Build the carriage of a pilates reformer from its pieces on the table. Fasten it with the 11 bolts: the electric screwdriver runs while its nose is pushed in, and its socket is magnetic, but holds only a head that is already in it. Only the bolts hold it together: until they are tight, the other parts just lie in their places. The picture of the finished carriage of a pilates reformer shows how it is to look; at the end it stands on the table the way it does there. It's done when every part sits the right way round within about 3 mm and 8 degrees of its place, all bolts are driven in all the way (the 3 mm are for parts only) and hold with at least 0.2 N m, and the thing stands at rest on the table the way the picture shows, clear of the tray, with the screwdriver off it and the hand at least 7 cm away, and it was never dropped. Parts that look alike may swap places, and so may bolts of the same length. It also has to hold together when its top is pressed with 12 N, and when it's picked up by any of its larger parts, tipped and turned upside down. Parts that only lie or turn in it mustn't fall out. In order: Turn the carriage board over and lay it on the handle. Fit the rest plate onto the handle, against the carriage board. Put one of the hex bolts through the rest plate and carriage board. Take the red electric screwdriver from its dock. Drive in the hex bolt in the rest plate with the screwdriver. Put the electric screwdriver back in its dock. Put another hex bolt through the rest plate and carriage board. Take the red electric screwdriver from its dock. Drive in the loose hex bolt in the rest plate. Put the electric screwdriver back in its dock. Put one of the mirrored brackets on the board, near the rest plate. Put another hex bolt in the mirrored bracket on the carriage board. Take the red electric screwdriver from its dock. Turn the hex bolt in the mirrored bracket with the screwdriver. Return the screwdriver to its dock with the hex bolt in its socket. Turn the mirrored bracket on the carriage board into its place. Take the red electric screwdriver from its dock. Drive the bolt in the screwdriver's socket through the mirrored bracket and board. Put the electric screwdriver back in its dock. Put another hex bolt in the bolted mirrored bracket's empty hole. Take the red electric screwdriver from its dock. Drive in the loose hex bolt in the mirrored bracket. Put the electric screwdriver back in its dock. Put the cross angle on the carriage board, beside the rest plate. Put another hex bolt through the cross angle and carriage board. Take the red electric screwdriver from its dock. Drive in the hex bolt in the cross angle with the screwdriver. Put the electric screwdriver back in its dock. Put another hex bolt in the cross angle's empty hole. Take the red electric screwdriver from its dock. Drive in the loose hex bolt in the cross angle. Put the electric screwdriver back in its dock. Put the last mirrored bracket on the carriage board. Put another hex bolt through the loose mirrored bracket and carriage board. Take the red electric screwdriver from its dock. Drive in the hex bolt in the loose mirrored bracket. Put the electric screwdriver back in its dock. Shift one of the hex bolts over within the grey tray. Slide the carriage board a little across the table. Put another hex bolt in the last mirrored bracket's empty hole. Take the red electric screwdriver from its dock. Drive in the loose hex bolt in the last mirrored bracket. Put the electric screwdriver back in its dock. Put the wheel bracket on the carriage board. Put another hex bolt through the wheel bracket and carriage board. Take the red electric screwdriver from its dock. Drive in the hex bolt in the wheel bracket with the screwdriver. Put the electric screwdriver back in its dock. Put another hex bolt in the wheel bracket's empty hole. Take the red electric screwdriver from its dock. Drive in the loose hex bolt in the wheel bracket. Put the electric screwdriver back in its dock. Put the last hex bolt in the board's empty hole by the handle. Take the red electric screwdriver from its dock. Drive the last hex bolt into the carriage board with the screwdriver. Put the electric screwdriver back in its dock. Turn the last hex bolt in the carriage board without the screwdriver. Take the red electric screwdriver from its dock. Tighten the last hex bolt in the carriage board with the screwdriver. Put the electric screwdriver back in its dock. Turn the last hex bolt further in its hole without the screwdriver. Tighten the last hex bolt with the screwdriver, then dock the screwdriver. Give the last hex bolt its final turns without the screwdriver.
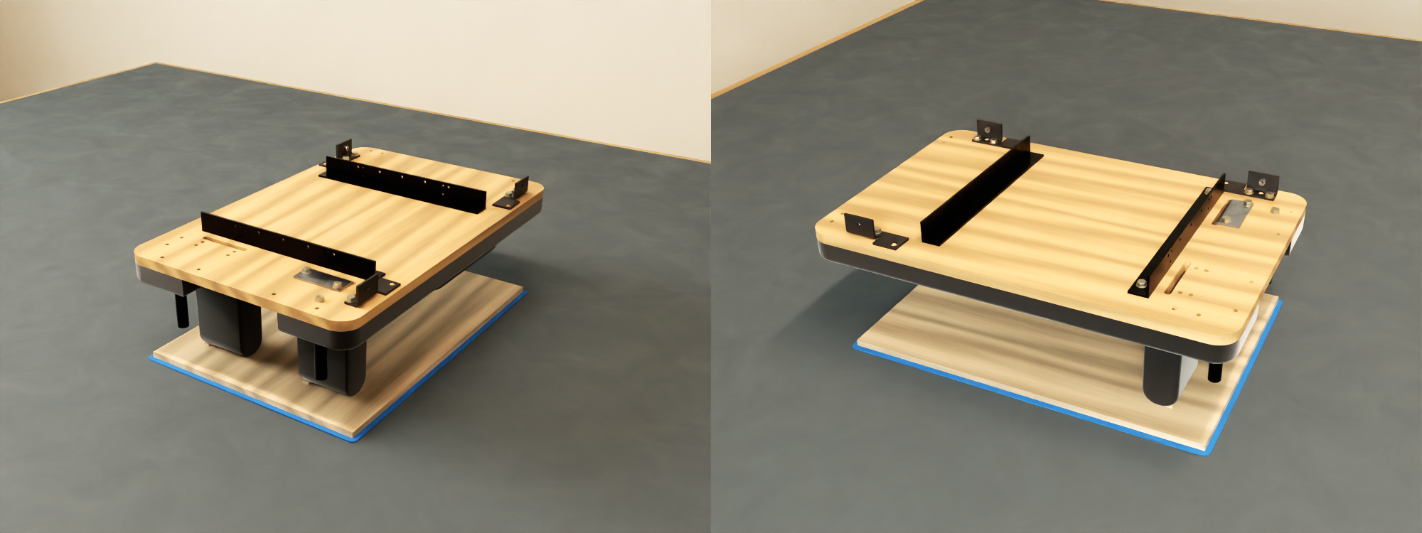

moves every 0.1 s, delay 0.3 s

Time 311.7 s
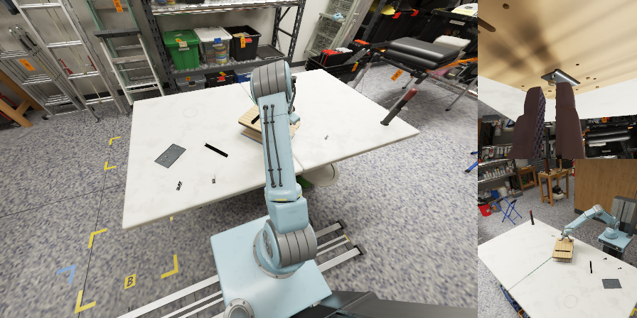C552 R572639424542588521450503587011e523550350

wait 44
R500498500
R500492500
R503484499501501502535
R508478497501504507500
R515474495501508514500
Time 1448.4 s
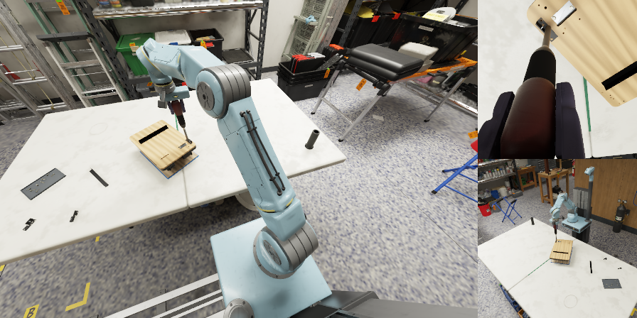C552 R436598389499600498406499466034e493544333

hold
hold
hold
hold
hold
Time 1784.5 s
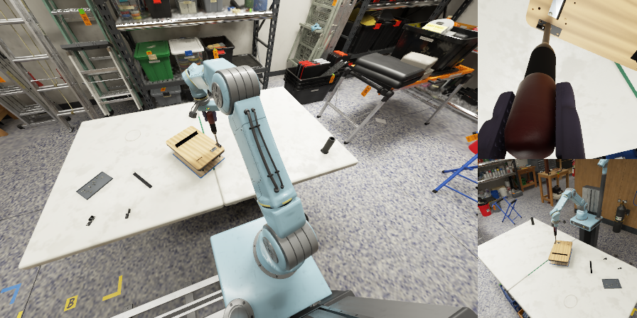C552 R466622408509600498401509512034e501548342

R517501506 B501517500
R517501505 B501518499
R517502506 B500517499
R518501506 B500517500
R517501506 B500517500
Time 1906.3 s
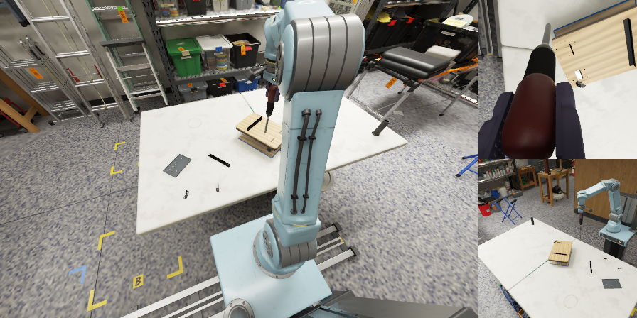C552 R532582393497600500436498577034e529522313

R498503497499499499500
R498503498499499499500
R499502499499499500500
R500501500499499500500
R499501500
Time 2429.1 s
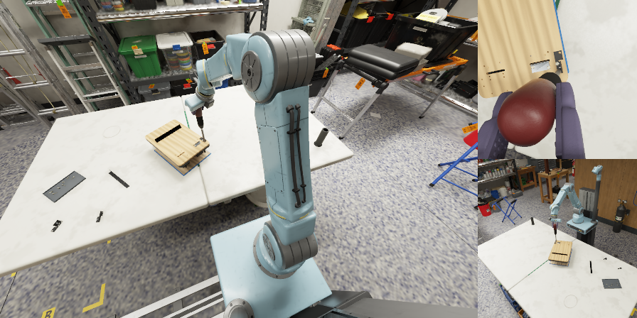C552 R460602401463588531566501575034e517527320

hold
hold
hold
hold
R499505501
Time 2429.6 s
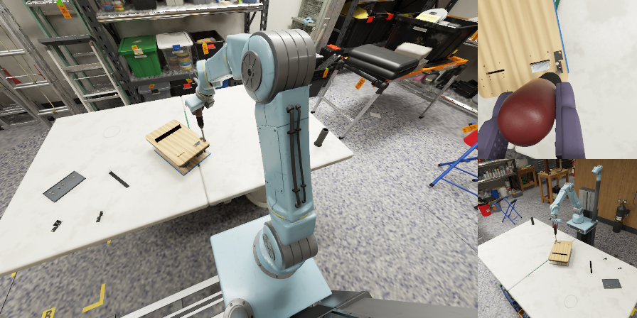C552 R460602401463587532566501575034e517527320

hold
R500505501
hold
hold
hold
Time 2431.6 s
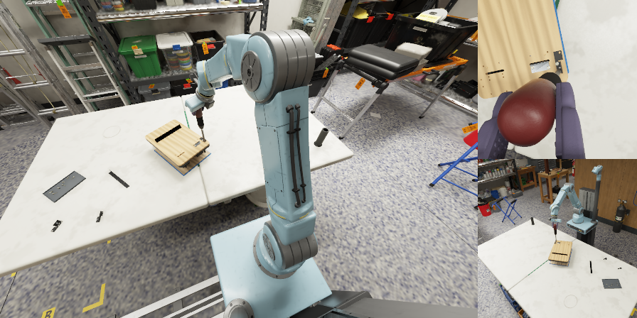C552 R460602401463588531566501575034e517527321

hold
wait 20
R500503499
R500502499
R500501499
R500500500
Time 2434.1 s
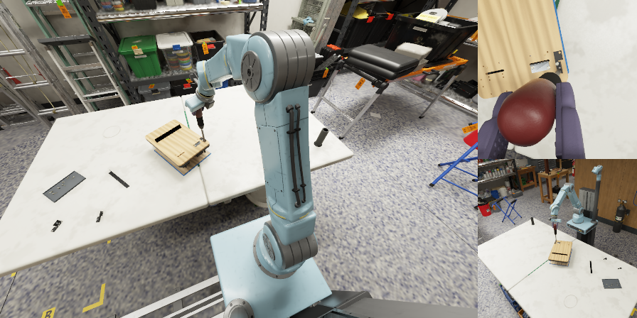C552 R460602401463588531566501575034e517527321

R500499500
R500499500
R500498500
R500497500
R501496500
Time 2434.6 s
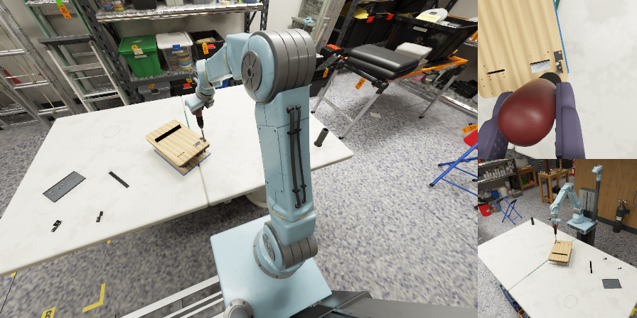C552 R460601401463588532566500575034e517527320

hold
R501497499
hold
hold
R500499500
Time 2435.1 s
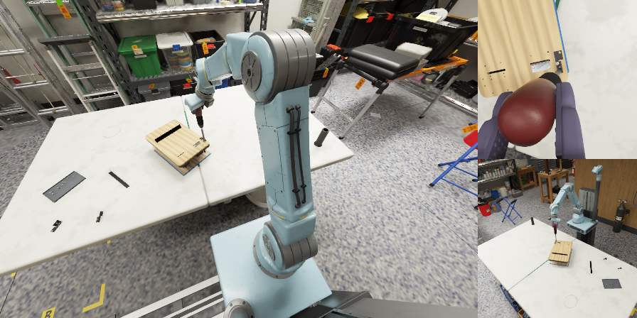C552 R460601401464588531566501575034e517527320

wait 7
R500498500
R500494500
R500490500
R500489499
R500492500
R500495500
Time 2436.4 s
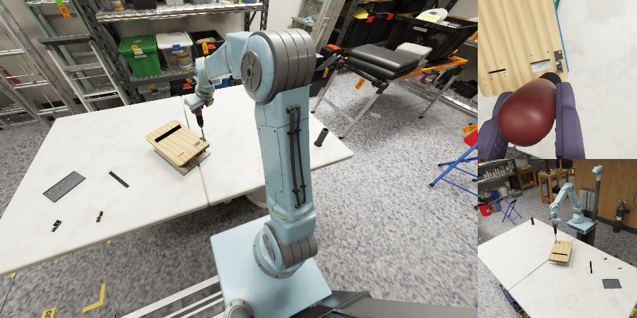C552 R460600401464588531566501575034e517526319

hold
hold
hold
hold
hold
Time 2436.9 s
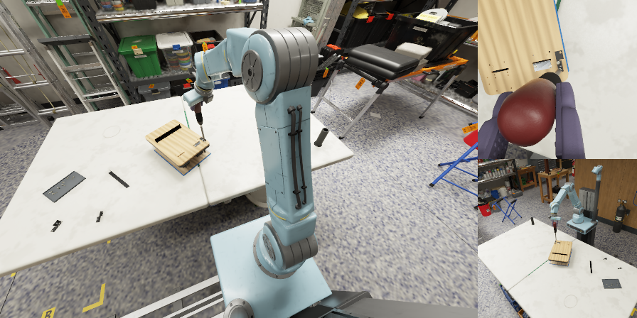C552 R460596401464588531566501575034e517526318

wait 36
R500497500
R500491500
R503485501500498499500
R513482501501493496500
R526484502502487493500
R539492502503481490500
R547499504503476487500
R551501504502473486500
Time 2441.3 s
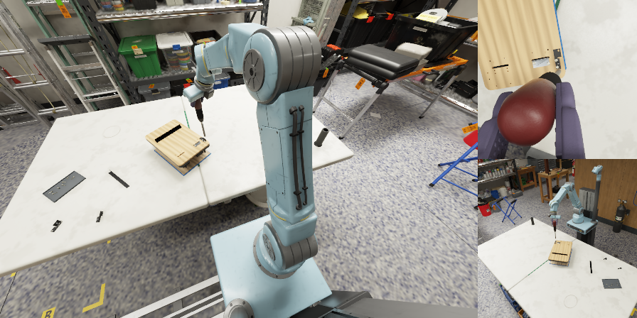C552 R463591402465589530562498578034e519525317

R552499504502471486500
R554500504501471487500e521503506
R556501505500471487500
R556500507499470488500
R555497506499469489500
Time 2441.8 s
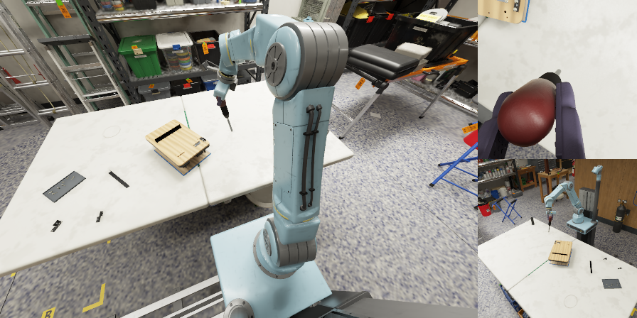C552 R487589403475595521519484597034e528524318

R555498505498470489500
R554499503497470490500
R555499503496469490500
R555500502495469491500
R553500502494469492500
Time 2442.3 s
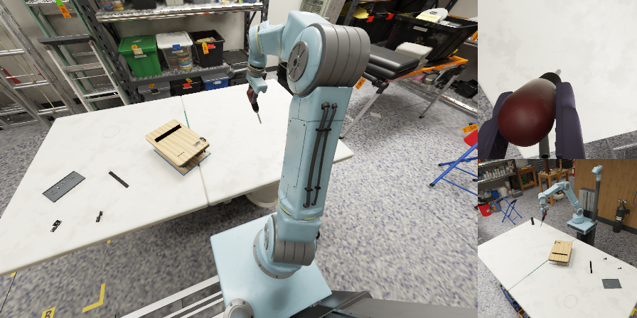C552 R517589405488599509461487591034e538526322

R554500503494469493500
R554501503494470493500
R554501503493470494500e521511512
R553501503491470495500
R553501503490470495500
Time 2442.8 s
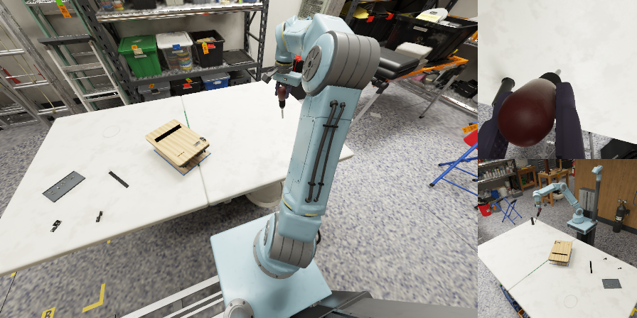C552 R547588407502600497416503554034e547530327

R553500503490470496500
R554499502490470497500
R556498501489470497500
R553498502488471498500
R550498503487473499500e518525518
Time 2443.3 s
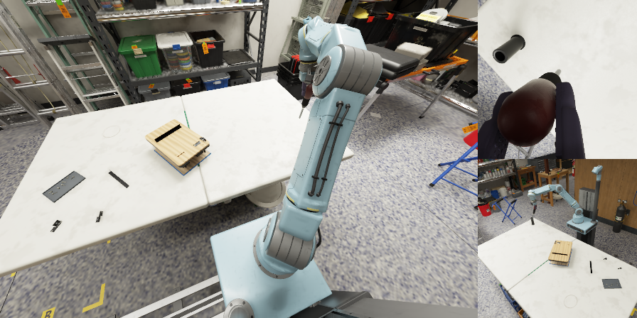C552 R576589408515598485401515498034e558538335

R549498505487474499500
R545498505488476500500
R538498504489479500500
R530501503491483500500
R521504502494488500500
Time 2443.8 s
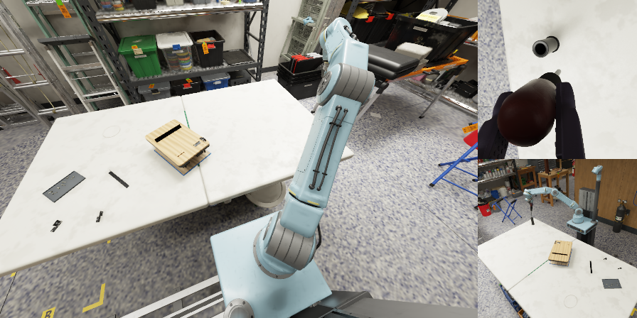C552 R605588409529592474417510445034e567550345

R512506501496493500500
R504507500
R500506500
R500503499
hold
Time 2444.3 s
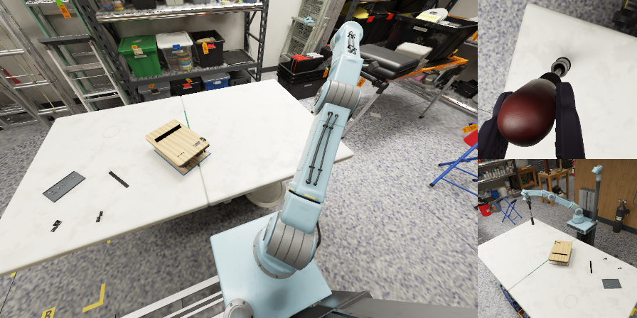C552 R620590410536588469435500424034e571563352

hold
hold
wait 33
R500503500
R501509501
R501518500
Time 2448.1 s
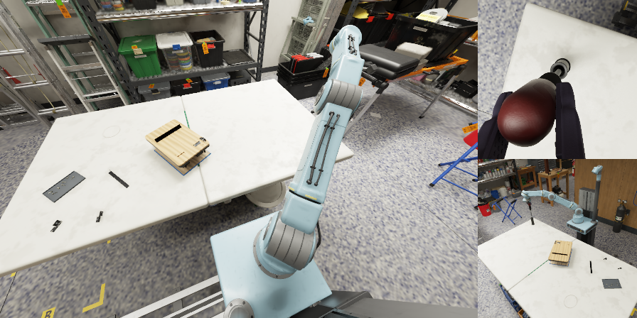C552 R620592410536588469435500424034e572562352

R501528499
R501534499
R499536500e510501496
R499536500
R499531500
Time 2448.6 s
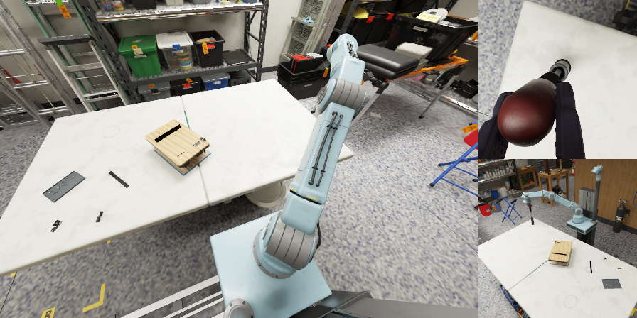C552 R621600410536588469435500424034e573560350

R499524500
R500517500
R501509500
R500503500
hold
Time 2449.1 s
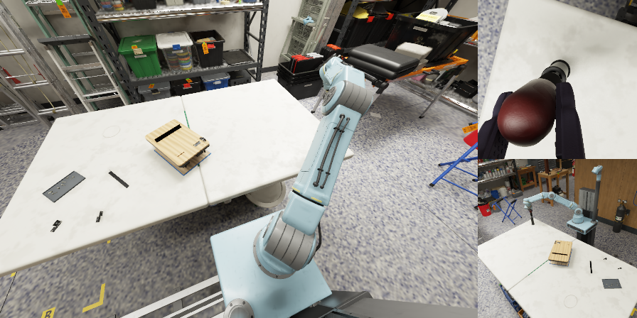C552 R620618410536588469435500424034e577562349

hold
hold
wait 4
R499501500
R499503501
R499504501
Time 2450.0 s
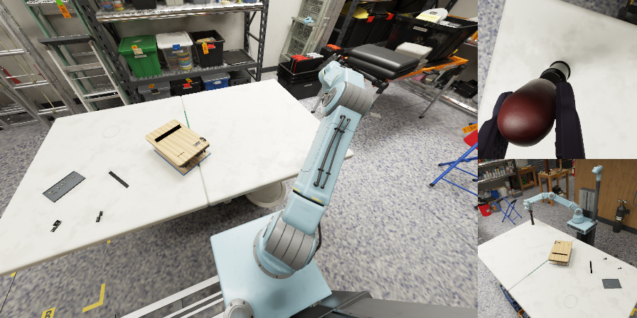C552 R621621410536588469435500424034e578563349

R499503501
R499501501
R499500501
R499500500
R499500500
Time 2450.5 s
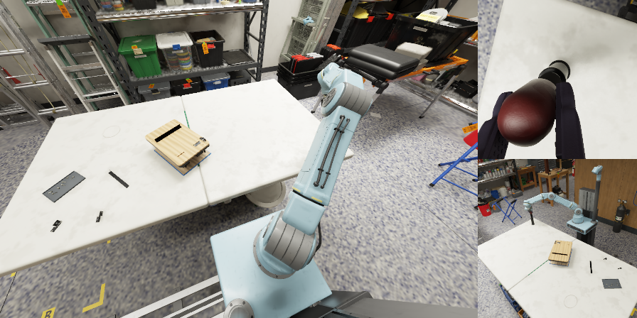C552 R620623411536588469435500424034e578563350

R499500500
hold
R499501500
R499501500
R499501500
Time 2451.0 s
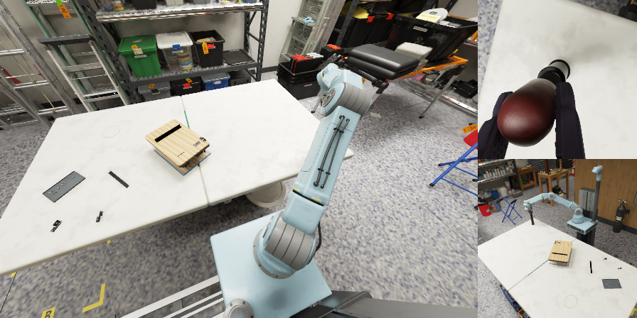C552 R620623411536588469435500424034e578564350

R499499500
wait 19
R499499500500500500515
R499499500500500500512
hold
hold
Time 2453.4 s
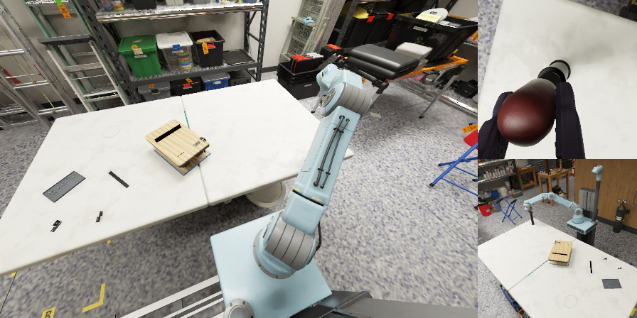C552 R620624411536588469435500424034e578564350

hold
R499500499
hold
R499499498
R498498498
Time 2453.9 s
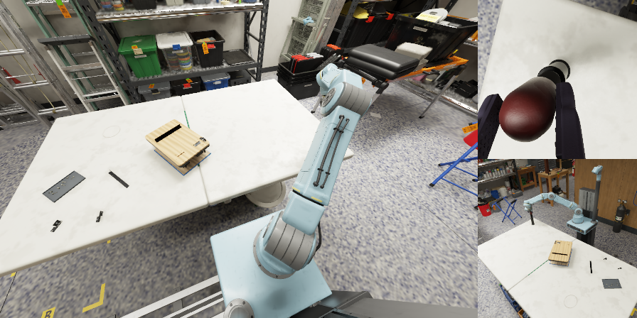C552 R620623411536588469435500424046e578563350

R498493498
R499488499
R500482499
R499477500
R499475500
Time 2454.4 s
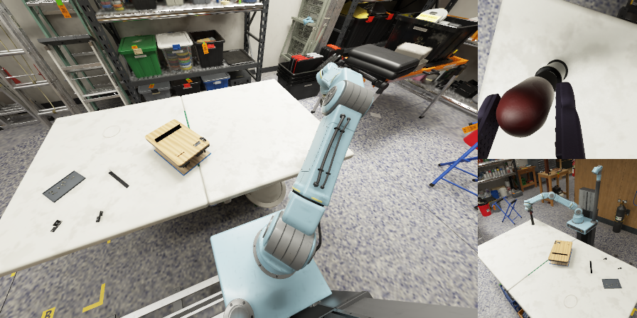C552 R619621410536588469435500424046e577562349

R499475500
R500479500
R501483500
R502486500
R501489499
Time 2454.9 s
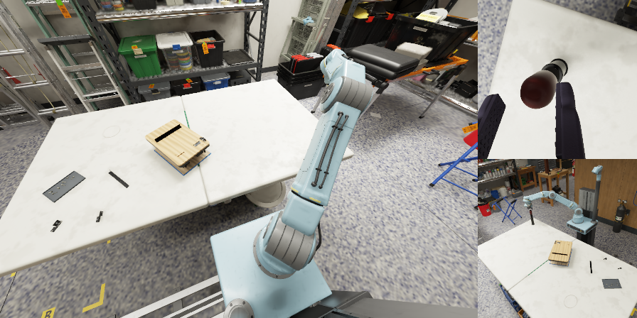C552 R618609410536588470435500424046e574559348

R500494499
hold
hold
hold
hold
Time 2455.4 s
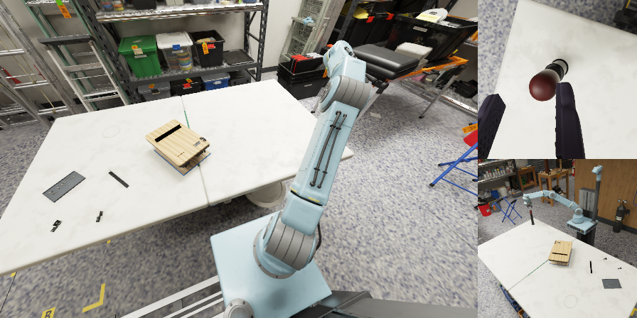C552 R619603409536588469435500424046e573558348

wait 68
R500497500
R500490500
R494487500502503500470
R482490498505509499500
R470497497507515497500
R459505496510520496500e489478486
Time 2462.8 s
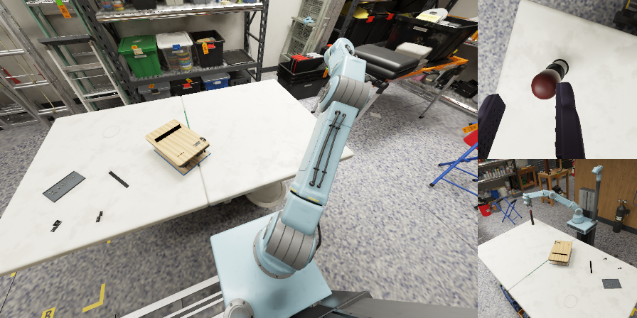C552 R619600409536588469435501424046e572558348

R453511496511523496500
R451513495512526496500
R450514497512527496500
R449515496511527497500
R449515495511527497500
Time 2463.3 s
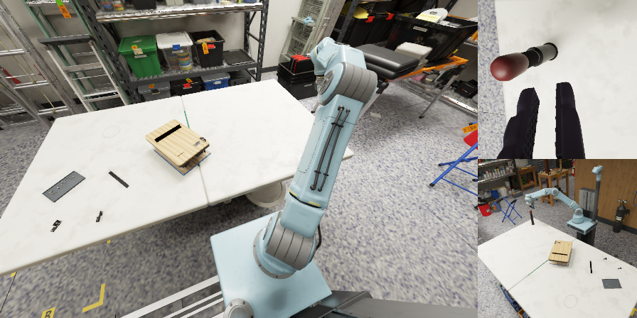C552 R599601408532591473414516452016e567548343

R450514494511527497500e487488492
R450513493510527498500
R451513492510528498500
R449513494510529498500
R449513497509528499500
